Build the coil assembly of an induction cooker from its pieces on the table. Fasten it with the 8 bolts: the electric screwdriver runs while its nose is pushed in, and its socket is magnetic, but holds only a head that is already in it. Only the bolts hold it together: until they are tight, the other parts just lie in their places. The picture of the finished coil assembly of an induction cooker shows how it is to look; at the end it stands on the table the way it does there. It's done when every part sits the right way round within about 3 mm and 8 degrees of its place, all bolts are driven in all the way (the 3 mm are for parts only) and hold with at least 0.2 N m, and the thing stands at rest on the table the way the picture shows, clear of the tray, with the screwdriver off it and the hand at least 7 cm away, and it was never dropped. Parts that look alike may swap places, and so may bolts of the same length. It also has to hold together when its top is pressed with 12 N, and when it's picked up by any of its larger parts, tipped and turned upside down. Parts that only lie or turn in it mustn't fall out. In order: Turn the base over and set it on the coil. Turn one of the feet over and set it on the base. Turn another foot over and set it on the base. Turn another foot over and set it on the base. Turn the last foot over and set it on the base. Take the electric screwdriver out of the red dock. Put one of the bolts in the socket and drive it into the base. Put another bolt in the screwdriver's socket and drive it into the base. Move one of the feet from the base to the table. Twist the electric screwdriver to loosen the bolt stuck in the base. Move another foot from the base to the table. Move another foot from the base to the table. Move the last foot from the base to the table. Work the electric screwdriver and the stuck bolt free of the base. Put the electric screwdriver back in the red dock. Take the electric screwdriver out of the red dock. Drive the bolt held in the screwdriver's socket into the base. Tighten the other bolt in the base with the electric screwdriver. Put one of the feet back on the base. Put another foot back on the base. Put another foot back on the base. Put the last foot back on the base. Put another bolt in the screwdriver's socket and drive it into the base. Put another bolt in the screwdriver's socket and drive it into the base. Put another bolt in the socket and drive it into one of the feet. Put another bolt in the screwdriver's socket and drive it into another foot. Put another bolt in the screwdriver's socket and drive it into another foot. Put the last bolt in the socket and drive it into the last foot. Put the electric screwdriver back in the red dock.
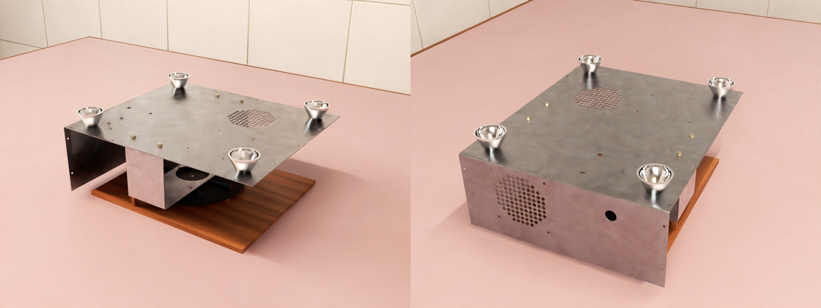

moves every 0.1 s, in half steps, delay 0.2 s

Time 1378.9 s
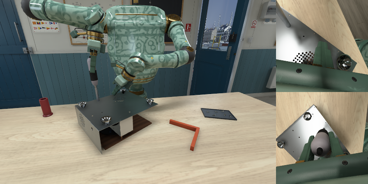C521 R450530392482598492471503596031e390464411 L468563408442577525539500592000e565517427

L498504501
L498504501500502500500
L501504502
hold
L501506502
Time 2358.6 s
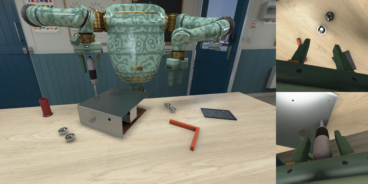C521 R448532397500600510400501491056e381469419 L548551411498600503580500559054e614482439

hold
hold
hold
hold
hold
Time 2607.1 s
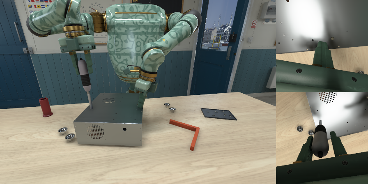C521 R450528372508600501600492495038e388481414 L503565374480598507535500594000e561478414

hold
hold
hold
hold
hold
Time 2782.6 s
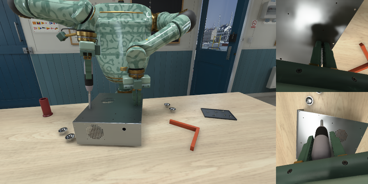C521 R453532373492600497465500594036e390464396 L499566380500600499599500516006e555478413

R502500499500494500500
R501500502502486499500
R499500503502480499500
R498500501500478500500
R500498500500478500500
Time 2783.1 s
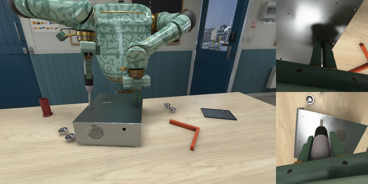C521 R453532373493600497456500590036e389464397 L499566380500600499599500516006e555478413

R501498502500478500500
R499500503500478500500
R498500501500478500500
R499500498500482500500
hold
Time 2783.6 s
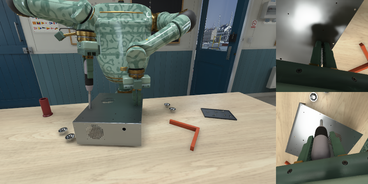C521 R452531374494600495438500578036e388462397 L499566380500600499599500516006e555478413

hold
hold
hold
hold
hold
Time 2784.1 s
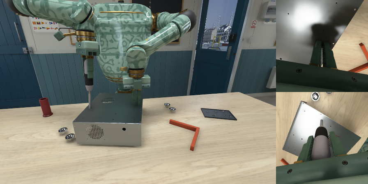C521 R452531374494600495435500576036e388462397 L499566380500600499599500516006e555478413

hold
hold
hold
hold
R500500500500496500500
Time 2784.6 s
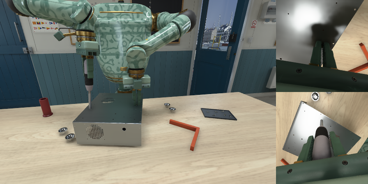C521 R452531374494600495435500576036e388462397 L499566380500600499599500516006e555478413

R500500500500486500500
R500500500501478502500
R500500500501478502500
R500500500500478500500
R498500501500476500500
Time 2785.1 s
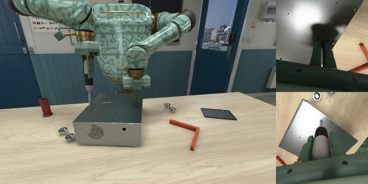C521 R452531374494600494426499567036e388461397 L499566380500600499599500516006e555478413

R498500501500478500500
R500500500500478500500
R500500500500482500500
hold
R502502499500498500500
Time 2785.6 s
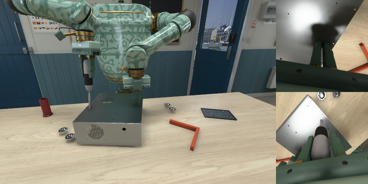C521 R451531374496600493413500550036e386460398 L499566380500600499599500516006e555478413

hold
R502500499
hold
hold
hold
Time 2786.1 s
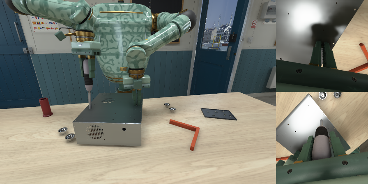C521 R452532374496600493413500549036e386461398 L499566380500600499599500516006e555478413

hold
hold
hold
R500500500500496500500
R500500500500488500500
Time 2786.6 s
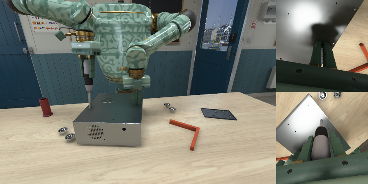C521 R452532374496600493413500549036e386461398 L499566380500600500599500516006e555478413

R500502500500482500500
R500502500500478500500
R497500499500478500500
R497500499500478500500
R499500498500478500500
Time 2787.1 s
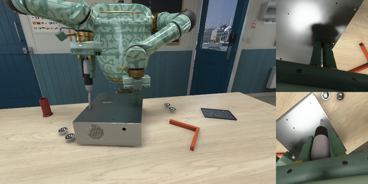C521 R451532375497600492405500532036e385460399 L499566380500600499599500516006e555478413

R499500498501478502500
R500500500501480502500
R500500500500488500500
hold
hold
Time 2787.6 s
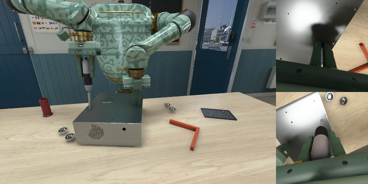C521 R451532375498600491401500516036e384459399 L499566380500600500599500516006e555478413

hold
hold
hold
hold
hold
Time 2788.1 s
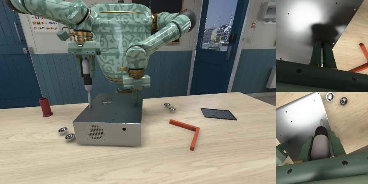C521 R451532375498600491401500516036e384459399 L499566380500600499599500516006e555478413

hold
hold
hold
R502500499500494500500
R502500499500486500500
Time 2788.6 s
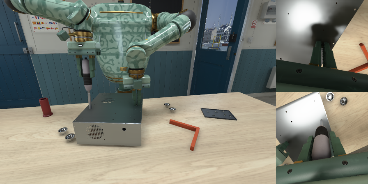C521 R451532375498600491401500516036e384459399 L499566380500600499599500516006e555478413

R499500498500480500500
R496502498500478500500
R496502498500478500500
R499500498500478500500
R500498500500478500500
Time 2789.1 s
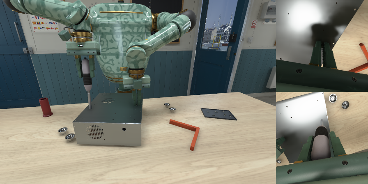C521 R450532375500600491400500496036e383459400 L499566380500600499599500516006e555478413

R500498500502476499500
R499498498502484499500
R499498498500494500500
hold
hold
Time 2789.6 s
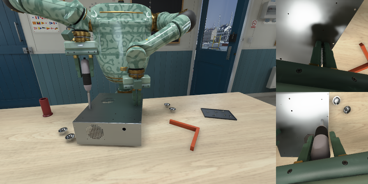C521 R450531375502600492402501482036e382458400 L499566380500600499599500516006e555478413

hold
hold
hold
hold
hold
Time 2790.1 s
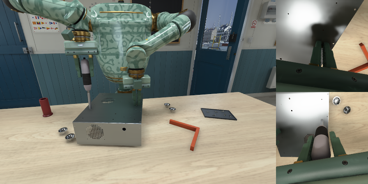C521 R450531375502600492402501482036e382458400 L499566380500600500599500516006e555478413

hold
hold
R502502499501496502500
R500502500501486502500
R499500498500480500500
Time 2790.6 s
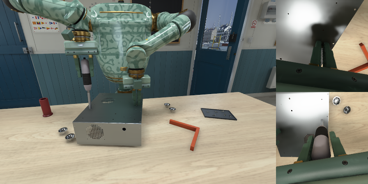C521 R450532375502600492402500480036e382458400 L499566380500600499599500516006e555478413

R497500499500478500500
R497502499500476500500
R498502497500476500500
R498500497500478500500
R499500498500478500500
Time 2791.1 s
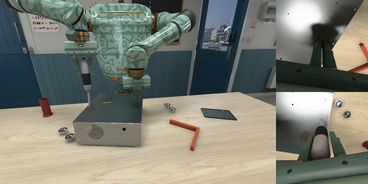C521 R449532375503600492408500461036e381458401 L499566380500600499599500516006e555478413

R499500498500482500500
R499498498500490500500
hold
hold
hold
